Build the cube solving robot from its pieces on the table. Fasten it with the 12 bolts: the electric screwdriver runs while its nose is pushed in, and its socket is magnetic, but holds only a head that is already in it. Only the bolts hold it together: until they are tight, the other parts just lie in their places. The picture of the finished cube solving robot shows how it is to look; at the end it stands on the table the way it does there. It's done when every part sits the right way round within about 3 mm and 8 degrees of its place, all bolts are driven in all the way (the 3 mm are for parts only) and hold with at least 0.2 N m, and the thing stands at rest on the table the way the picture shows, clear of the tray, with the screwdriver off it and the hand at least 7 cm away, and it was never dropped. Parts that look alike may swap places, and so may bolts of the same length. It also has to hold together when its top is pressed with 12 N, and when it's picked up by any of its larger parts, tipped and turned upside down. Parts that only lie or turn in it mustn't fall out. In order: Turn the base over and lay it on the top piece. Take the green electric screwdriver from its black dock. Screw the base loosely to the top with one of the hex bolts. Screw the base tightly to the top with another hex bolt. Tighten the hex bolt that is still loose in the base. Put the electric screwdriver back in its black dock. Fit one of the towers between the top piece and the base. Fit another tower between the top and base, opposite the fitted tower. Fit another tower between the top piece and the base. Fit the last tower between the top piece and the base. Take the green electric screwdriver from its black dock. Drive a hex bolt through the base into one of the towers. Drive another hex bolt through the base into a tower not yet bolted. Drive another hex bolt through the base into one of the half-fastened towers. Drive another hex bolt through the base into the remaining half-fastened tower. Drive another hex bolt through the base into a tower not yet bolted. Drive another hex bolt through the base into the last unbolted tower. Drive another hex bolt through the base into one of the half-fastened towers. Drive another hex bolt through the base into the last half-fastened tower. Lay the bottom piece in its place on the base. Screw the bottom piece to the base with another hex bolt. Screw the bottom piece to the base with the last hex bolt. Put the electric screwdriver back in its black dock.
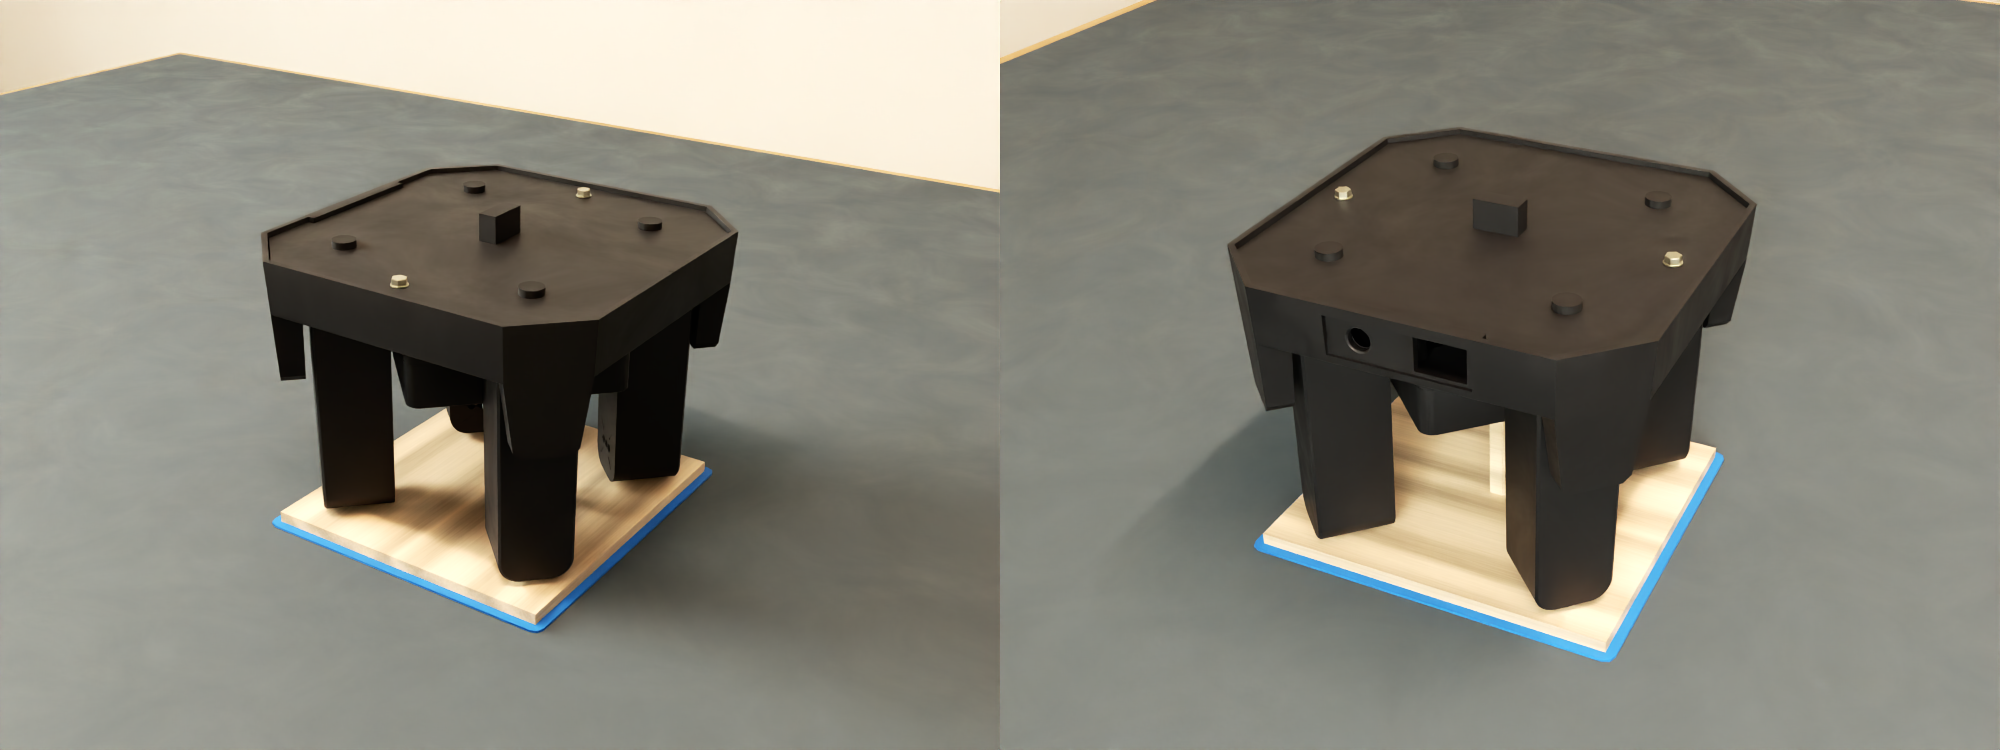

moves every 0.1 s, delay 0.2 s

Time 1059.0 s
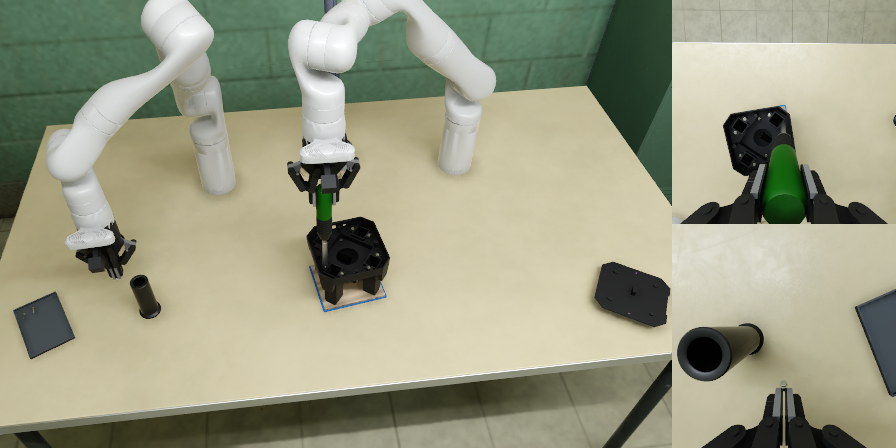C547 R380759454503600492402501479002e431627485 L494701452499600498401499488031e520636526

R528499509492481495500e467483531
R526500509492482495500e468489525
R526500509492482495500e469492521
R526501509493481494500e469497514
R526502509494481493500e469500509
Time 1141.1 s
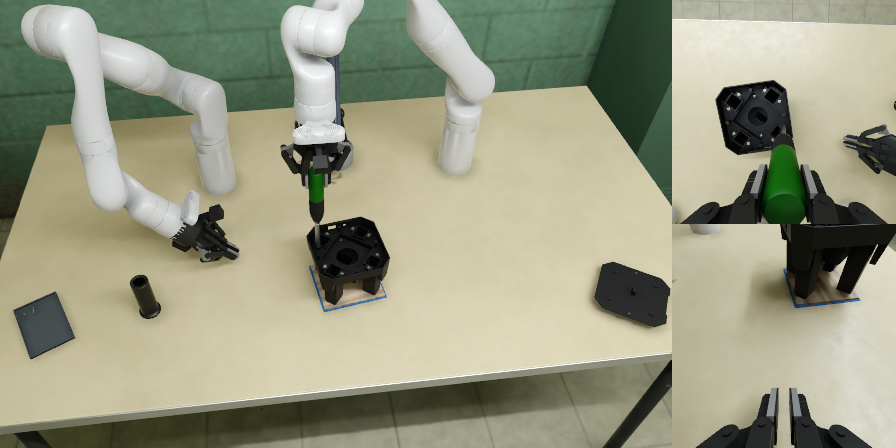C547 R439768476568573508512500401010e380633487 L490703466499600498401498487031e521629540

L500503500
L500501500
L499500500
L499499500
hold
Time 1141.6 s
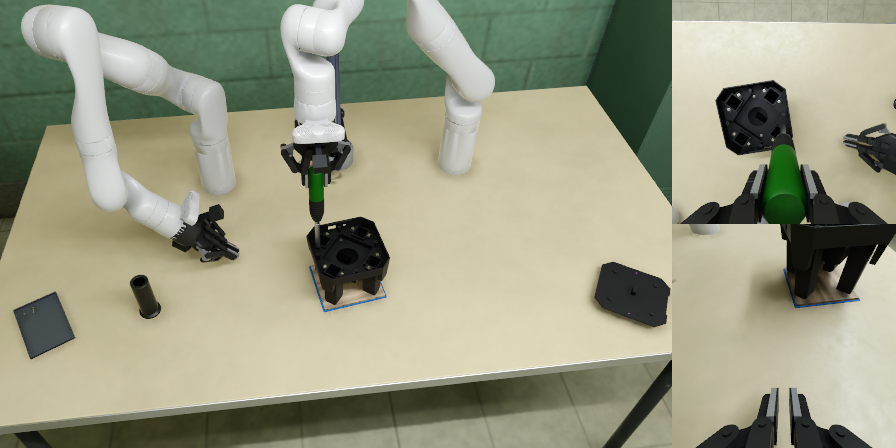C547 R439768476568573508512500401010e380633487 L490702466499600498401498488031e521629540

hold
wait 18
L500500500500497501500
L500500500500495501500
L500499500500496501500
hold
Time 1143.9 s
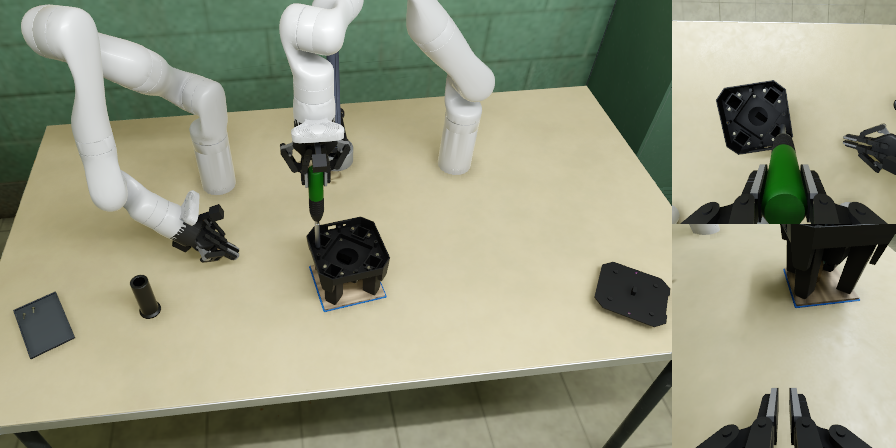C547 R439768476568573508512500401010e380633487 L490702466499600498401499486031e521629540

L500498500
hold
L500496500
L499495500
hold
L500496500
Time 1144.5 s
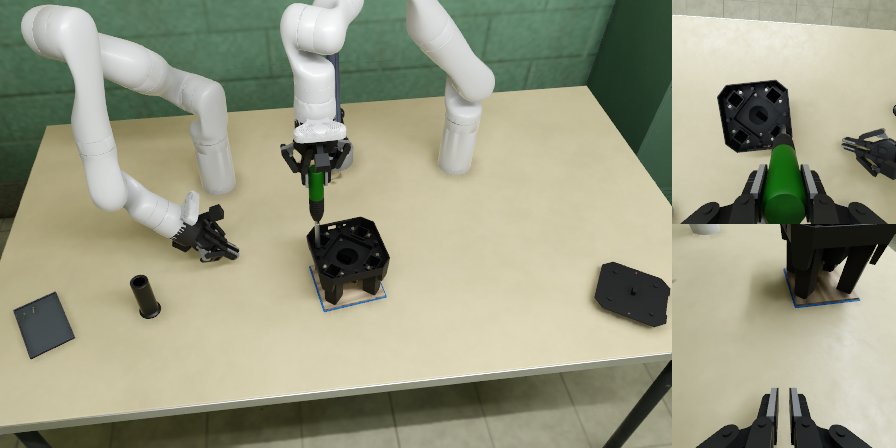C547 R439768476568573508512500401010e380633487 L490702466499600498402498483031e521629540

hold
L501498500
L500499500500500499500
hold
hold
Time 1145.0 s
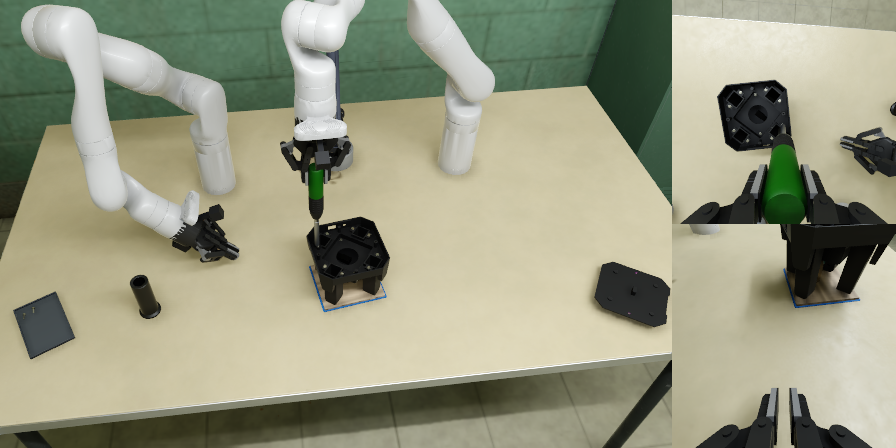C547 R439768476568573508512500401010e380633487 L490700466498600498402498483031e522628540

hold
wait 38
R498496500
R496491499500499500540
R493484495500497501540
R493477491499492503540
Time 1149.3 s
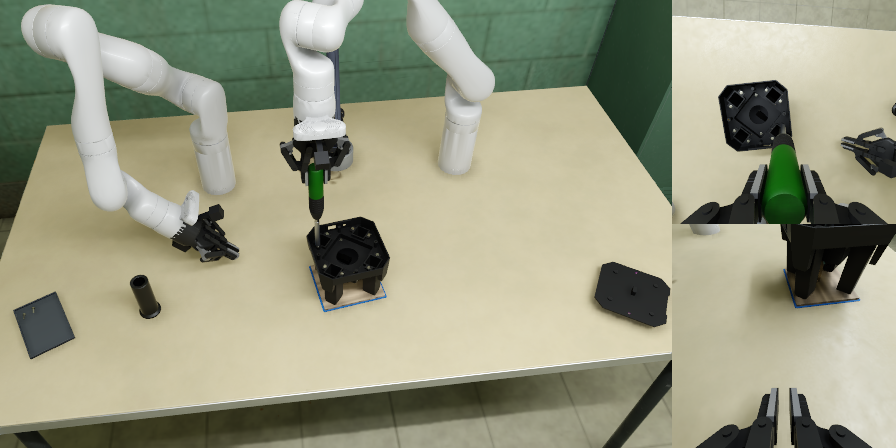C547 R439768476568572508512500401010e380633487 L490701466499600498402499483031e521629540

R496473484498484507527
R501471477497477510500
R506470471495470513500
R508470466493466515500e544492497
R511470464492464515500
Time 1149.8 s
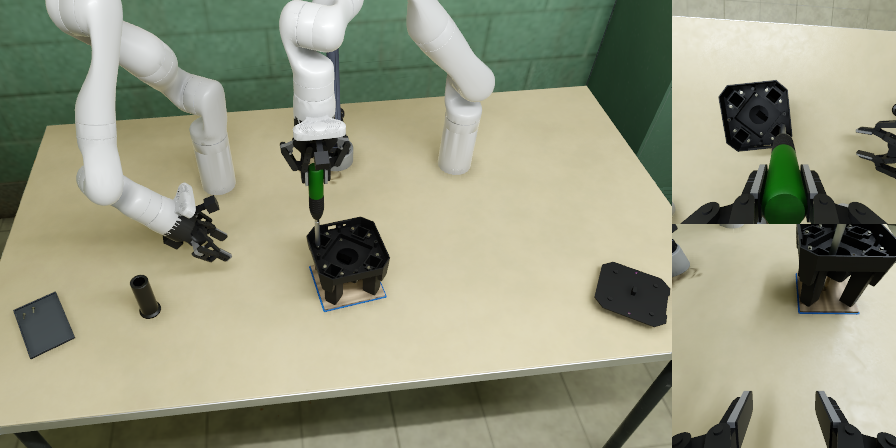C547 R436756469559579519533499405061e394624492 L490701466499600498402499483031e521629540

R512470463490463513500
R512469465488463511500e543496501
R511468466486464510500e549494508
R511469469486467508500e540492513 L500497500
R510471473486469506500e527493514 L500496500
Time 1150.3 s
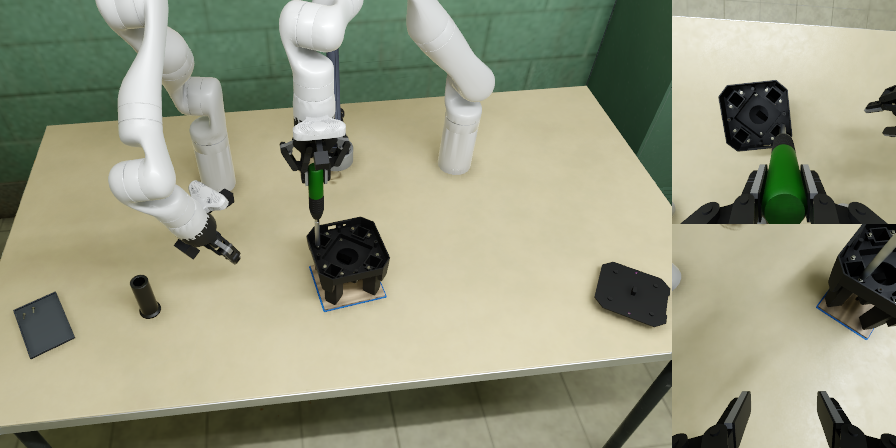C547 R441739451521593530583499444060e416621492 L490701466499600498402499483031e521629540

R508473475487471504500e522493516 L500493500
R509471474487472502500e520492518 L500489500500501500500
R508471475487472501500e516492519 L499485500
R509470478486472499500 L498483500501499501500
R509470483487473498500e498490522 L495482499502497501500
